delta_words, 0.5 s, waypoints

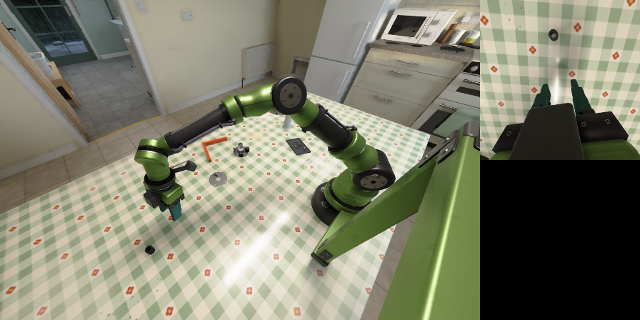R -211 459 223, -10 99 -12, -85 -2 53, 42. Camera 547, 0 73 69, 100 0 0

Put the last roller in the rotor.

R left 61 down 27 near 88 tipnear 3 cw 10 tipleft 1
